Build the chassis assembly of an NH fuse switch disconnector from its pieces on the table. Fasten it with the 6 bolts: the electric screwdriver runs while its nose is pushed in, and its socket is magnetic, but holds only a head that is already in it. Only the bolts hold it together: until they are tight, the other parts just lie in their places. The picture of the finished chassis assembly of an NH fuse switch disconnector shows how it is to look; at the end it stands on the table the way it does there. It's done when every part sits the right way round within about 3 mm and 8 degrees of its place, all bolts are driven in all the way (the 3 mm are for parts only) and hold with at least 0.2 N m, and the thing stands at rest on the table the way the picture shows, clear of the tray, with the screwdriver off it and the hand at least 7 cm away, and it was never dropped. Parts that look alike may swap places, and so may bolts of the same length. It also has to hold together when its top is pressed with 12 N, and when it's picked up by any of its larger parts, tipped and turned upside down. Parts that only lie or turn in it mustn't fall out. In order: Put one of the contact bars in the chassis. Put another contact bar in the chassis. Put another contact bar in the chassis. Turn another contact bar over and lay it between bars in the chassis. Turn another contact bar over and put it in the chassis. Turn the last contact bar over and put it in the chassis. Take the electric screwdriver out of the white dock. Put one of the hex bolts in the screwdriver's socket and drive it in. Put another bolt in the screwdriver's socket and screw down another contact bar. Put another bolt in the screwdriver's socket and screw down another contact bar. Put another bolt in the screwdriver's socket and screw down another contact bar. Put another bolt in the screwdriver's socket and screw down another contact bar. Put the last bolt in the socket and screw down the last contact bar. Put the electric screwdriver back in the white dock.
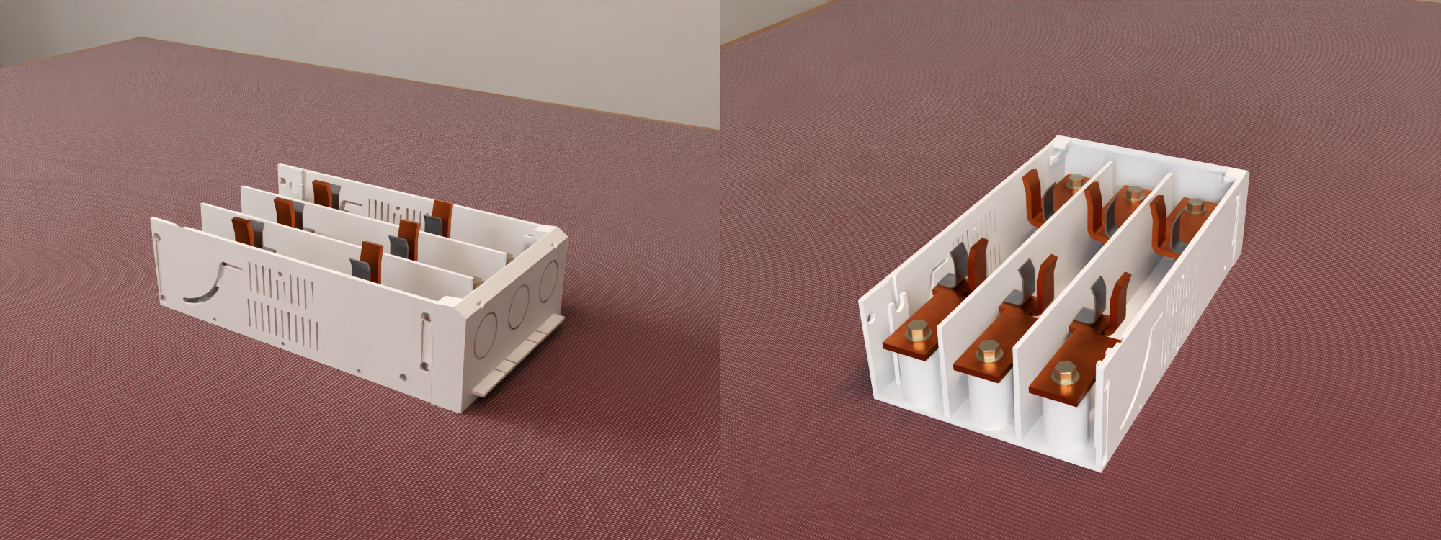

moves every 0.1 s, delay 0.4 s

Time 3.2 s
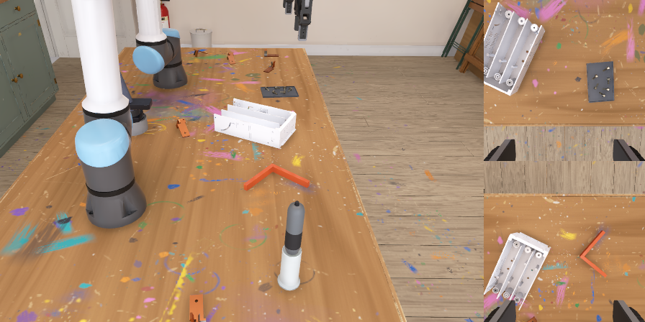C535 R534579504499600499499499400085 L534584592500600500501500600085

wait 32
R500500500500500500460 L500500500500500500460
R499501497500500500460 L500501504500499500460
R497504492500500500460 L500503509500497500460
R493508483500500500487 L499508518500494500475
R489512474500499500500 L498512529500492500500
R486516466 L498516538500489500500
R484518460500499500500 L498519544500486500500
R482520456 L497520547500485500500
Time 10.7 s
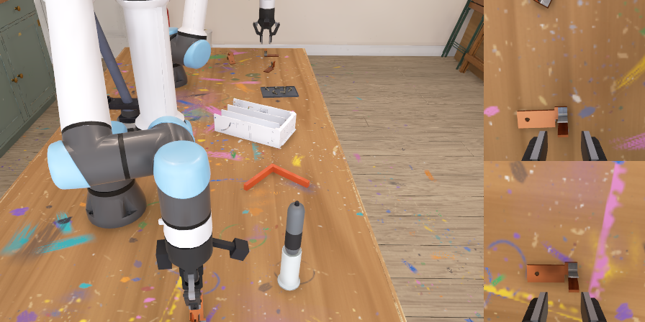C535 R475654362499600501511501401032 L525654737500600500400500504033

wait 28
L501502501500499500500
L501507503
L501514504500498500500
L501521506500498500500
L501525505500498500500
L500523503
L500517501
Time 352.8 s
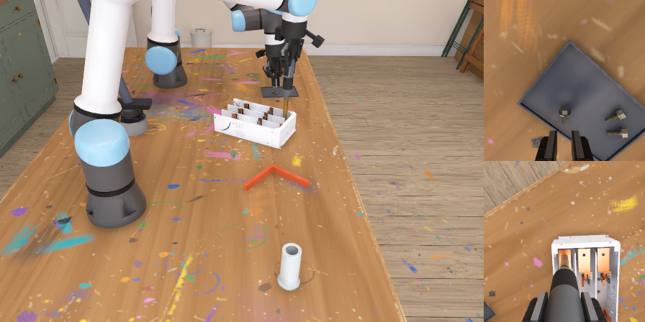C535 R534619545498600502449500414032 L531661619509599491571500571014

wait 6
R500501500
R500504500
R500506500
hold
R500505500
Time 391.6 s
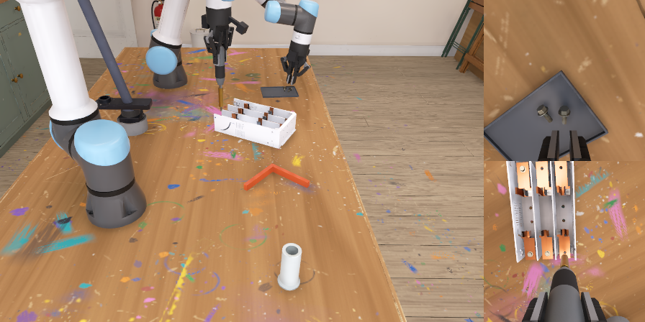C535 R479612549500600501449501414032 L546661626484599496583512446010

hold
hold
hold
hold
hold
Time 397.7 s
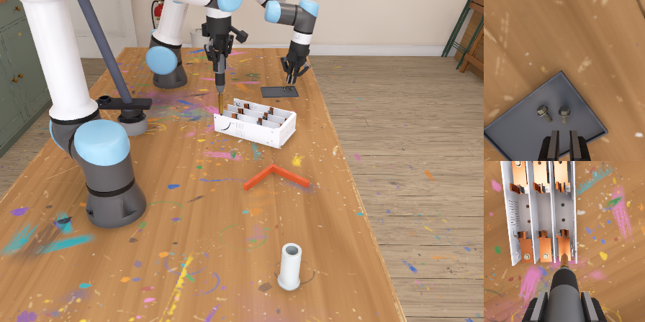C535 R479618549500600501449501414032 L546661626484599496583512446010

R500498500
hold
hold
hold
hold
hold
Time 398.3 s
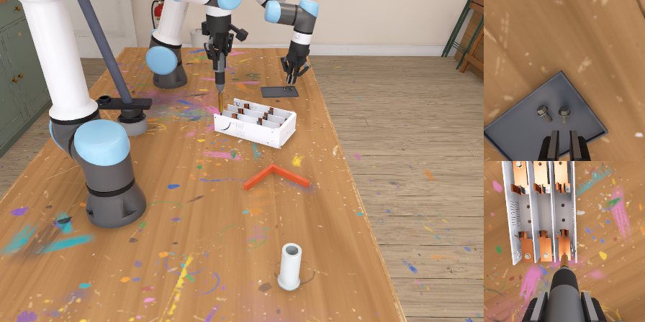C535 R478616549500600501449501414032 L546661626484599496583512446010

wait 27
R500500500
R500501500
R500502500
R500502500
R500502499
R500502500
R500503500
R500502500
R500502500
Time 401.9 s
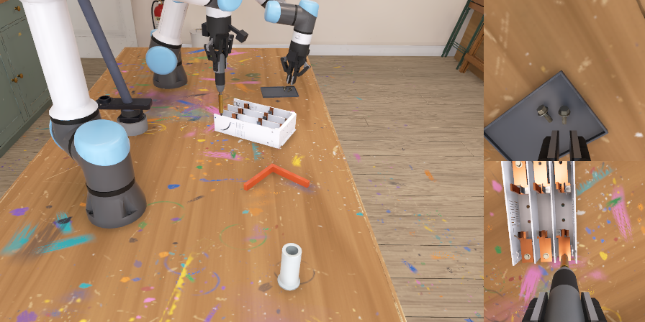C535 R479617549500600501449501414032 L546661626484599496583512446010

R500502500
R500502500
R500500500
hold
hold
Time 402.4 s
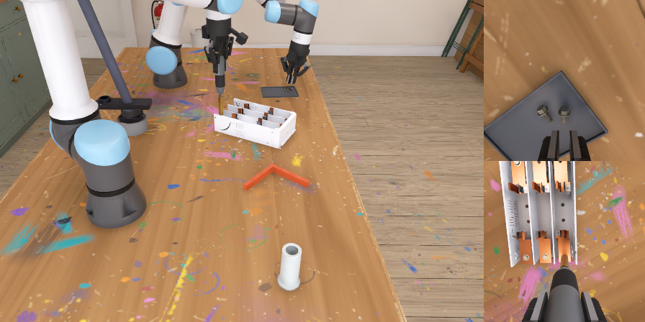C535 R479619549500600501449501414032 L546661626484599496583512446010

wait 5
R500501500
R500504500
R500506500
R500507500
hold
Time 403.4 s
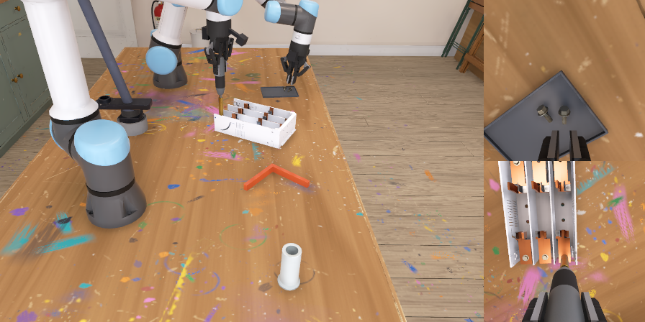C535 R479620549500600501449501414032 L546661626484599496583512446010

hold
R500505500
R500506500
hold
hold
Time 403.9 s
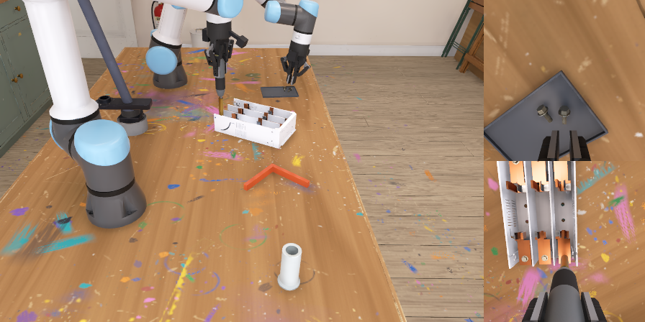C535 R479621549500600501449501414032 L546661626484599496583512446010

R499506500
hold
R500506500
hold
hold
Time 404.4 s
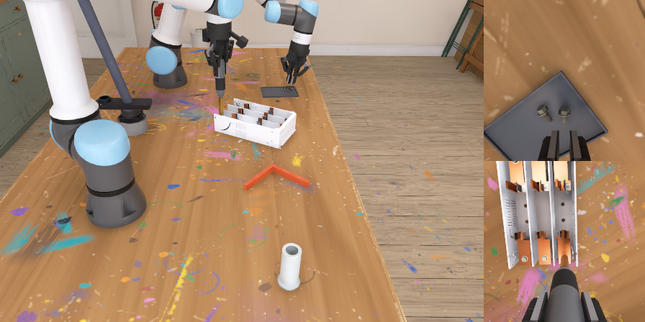C535 R479622549500600501449500414032 L546661626484599496583512446010

R499506499
hold
R500506500
hold
hold
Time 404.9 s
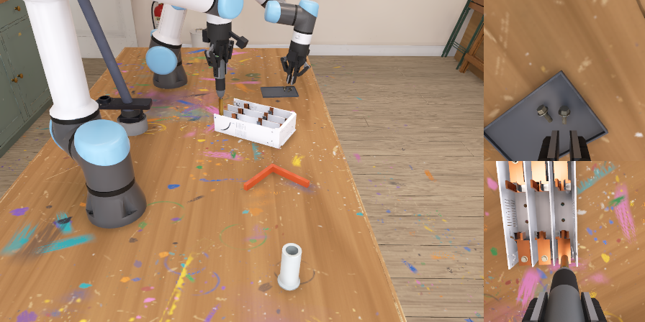C535 R479622549500600501449500414032 L546661626484599496583512446010

hold
R500506500
hold
R499506500
hold
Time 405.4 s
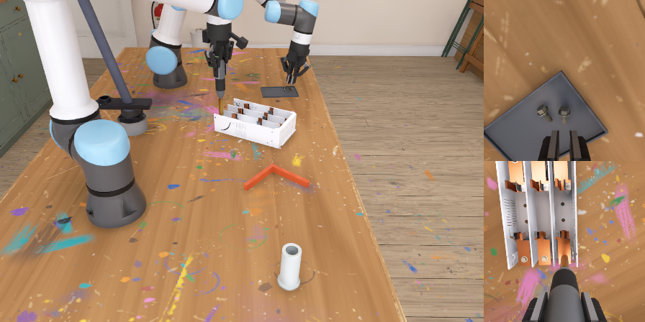C535 R479622549500600501449500414032 L546661626484599496583512446010

R500506500
hold
R500506499
hold
hold
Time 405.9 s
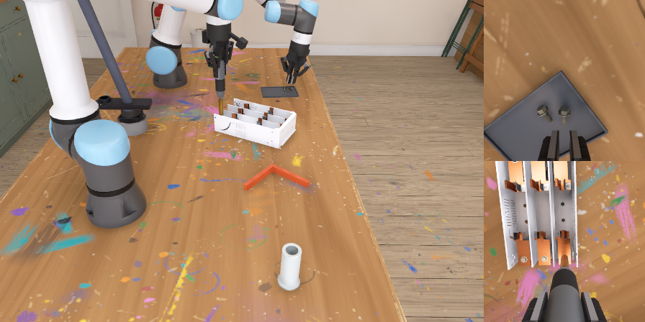C535 R479623550500600501449500414032 L546661626484599496583512446010

R500506500
hold
hold
hold
hold
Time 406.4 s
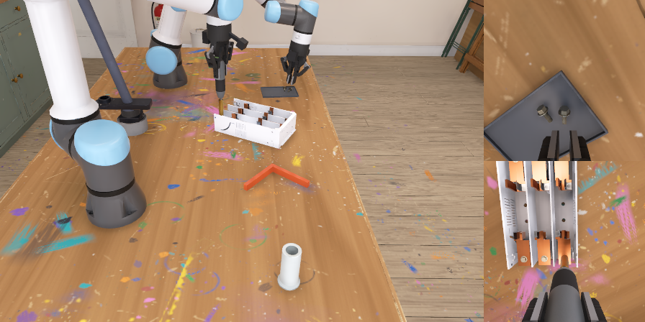C535 R479623549500600501450501414032 L546661626484599496583512446010

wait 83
L500501500
R499505500 L499504499
R499504500 L498510499
R499501500 L498516499
R500497499 L497517499
R500493499 L497514499
R500488500 L498509500
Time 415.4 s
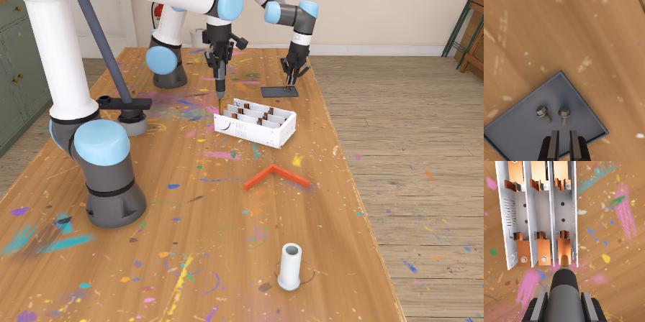C535 R479623549500600501449501414032 L546662626484599496583512446010

R500479501 L499506500
R500477500
R500477500
R500481500 L500501500500499500490
R500488500
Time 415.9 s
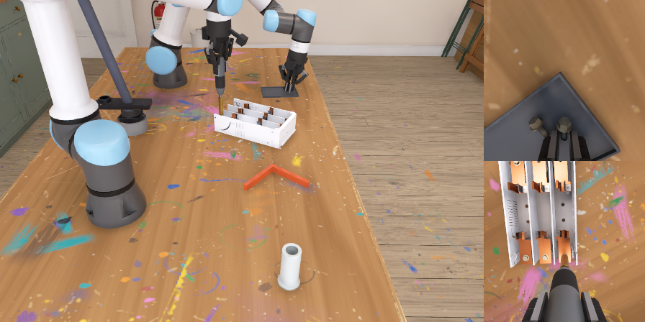C535 R479620549500600501449501414032 L544669625484599496583512446010

R500494500 L500501500
hold
hold
hold
hold
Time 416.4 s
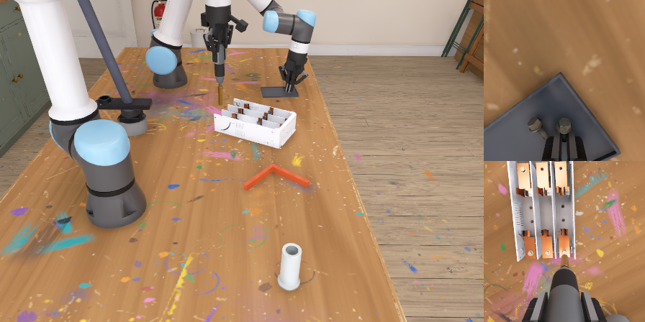C535 R478610549500600501449501414032 L544670625484599496584512447005

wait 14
R501499501 L500499500
R503498503 L501496500
R508495508 L501490501
R514492515 L502482500500498500500
R520490522 L501478499500493501500
R525487528 L499478496498486504500
R529485531 L496482494497478506500
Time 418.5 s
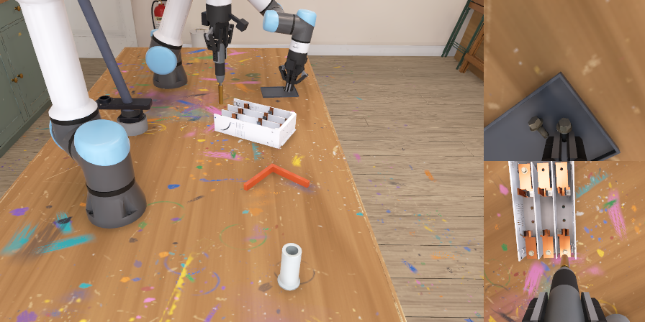C535 R479609550500600501449501414032 L545669625484599496584512447004

R531484533 L492486492497470509500
R531485534 L489492490497466511500
R531485534501500500500 L489494489497464513500
R530485533 L489494489497464515500
R528488530 L488494489498464517500
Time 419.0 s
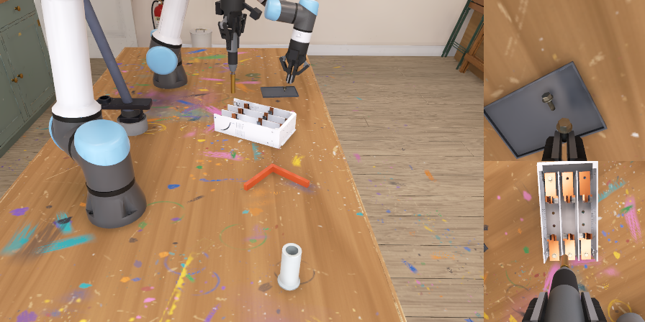C535 R489604561500600500449500414032 L545659624482598492591513460004

R523493525 L488494489499464518500
R517498518 L488494489500465520500
R510501511 L488494489501467521500
R504503505 L488494489501468522500
R501502502 L488494489502468524500
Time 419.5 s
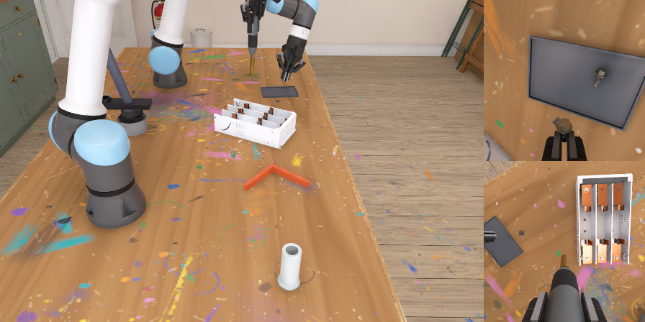C535 R507596581499600501449500414032 L538655618471591470588538527004

L489494489502470525500
L489494489503471527500
L488494489503472528500
L488494489504473529500
L488494490504476530500
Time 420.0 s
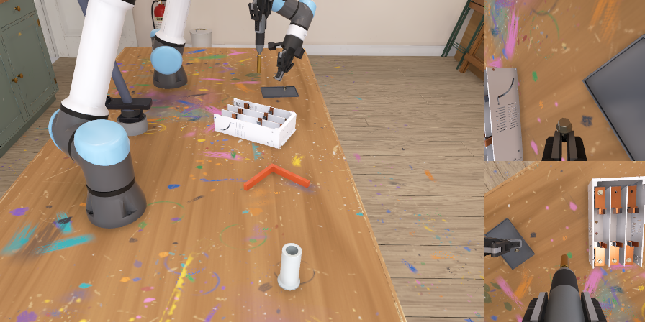C535 R512596586499600501449501414032 L531651611462578450535562571004

L488494490505477532500
L489494489505478532500
L489494489505480532500
L488495488505482531500
L487497486504486527500
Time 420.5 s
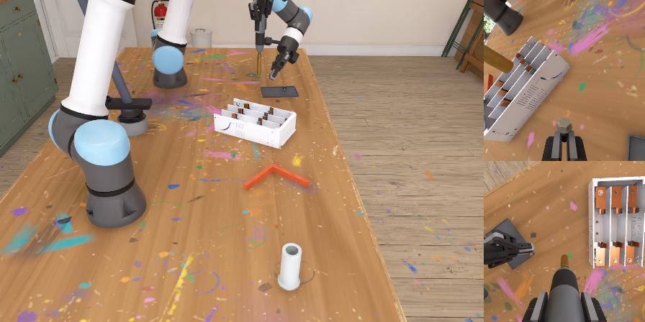C535 R512596586500600501449501414032 L525648605456560433462554575004

L486501483503490520500
L487504482502494512500
L489506482501497506500
L491506486
L495504491
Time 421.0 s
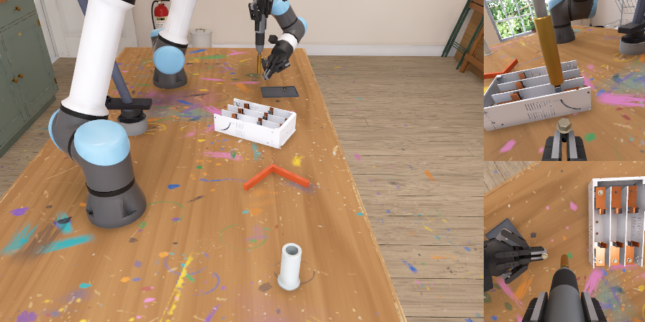C535 R512596586500600501449501414032 L519645599453540422418511555004

L497502495
hold
hold
hold
hold
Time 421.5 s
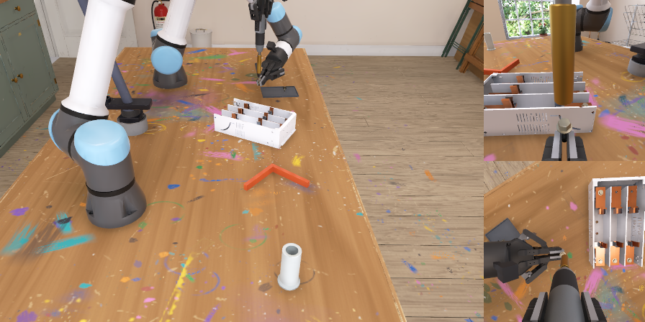C535 R512596586500600501449501414032 L513648590453536420414500551004

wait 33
R500501500
R500504500
R500508500
R499510500
R499508500
R499505501
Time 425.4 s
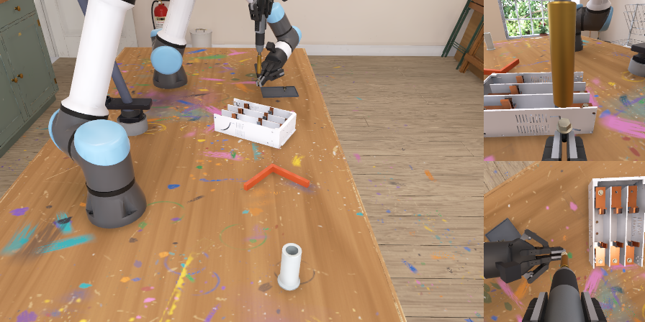C535 R512596586500600501449501414032 L513648590453536420414500551004

hold
R500501500
hold
hold
hold
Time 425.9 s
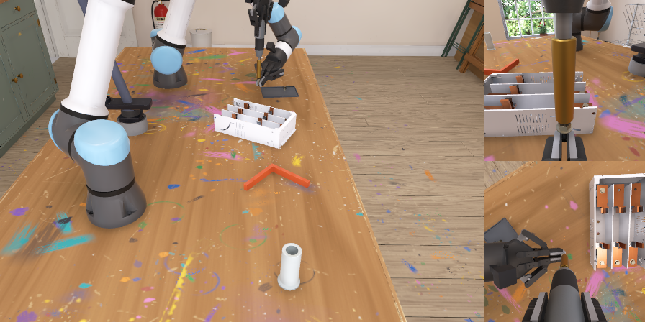C535 R512601586500600501449501414032 L513648590453536420414500551004

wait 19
R500500500
R501501500
R501502500
R500502500
hold
R500502500
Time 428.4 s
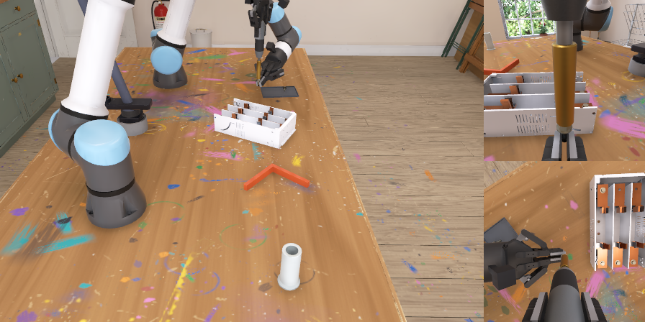C535 R512602587500600501449501414032 L513648590453536420414500551004

hold
R500501500
hold
hold
hold
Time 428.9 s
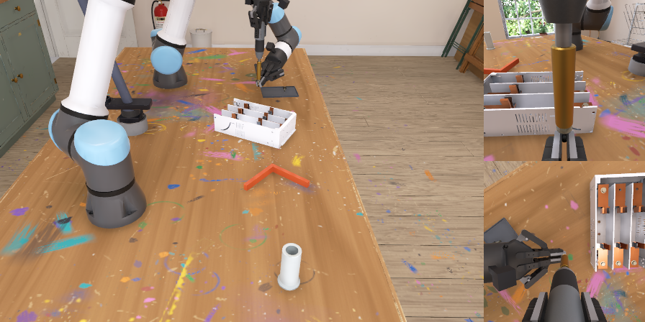C535 R512602587500600501449501414032 L513648590453536420414500551004

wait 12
R500501500500500501500
R500502500
R500504500
R499506500
R499506500
R500506500
hold
